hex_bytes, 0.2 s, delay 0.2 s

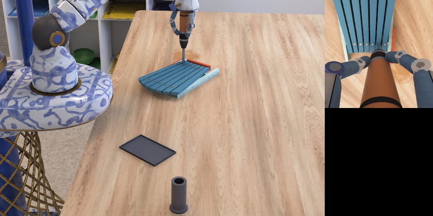R 86 736 1943, -4 100 -3, -37 1 93, 30, tips 0 -24 147, 26 6 146, -11 15 144. Base. Camera 903, 0 48 88, 100 0 0

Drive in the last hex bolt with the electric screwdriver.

7F87FD80D800800800E5680080D800800800800800800800800800800
